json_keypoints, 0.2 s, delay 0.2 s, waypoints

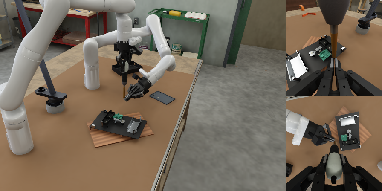R 390 97 308, 2 1 -100, -14 -99 -1, 30. L 406 117 118, -55 -66 -52, -77 64 0, 2. Camera 830 -972 829, -25 82 -51, 94 33 6
{"right": {"points": [387.2, 96.1, 428.1, 393.2, 122.1, 308.4, 385.9, 72.2, 307.8]}, "left": {"points": [471.3, 195.9, 180.9, 397.3, 124.2, 118.4, 414.1, 110.3, 118.3]}}

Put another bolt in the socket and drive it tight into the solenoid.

{"right": {"points": [388.3, 96.7, 428.6, 392.3, 117.1, 308.7, 386.6, 76.9, 308.6]}, "left": {"points": [471.8, 196.5, 180.8, 392.4, 129.3, 118.3, 420.0, 106.4, 118.3]}}
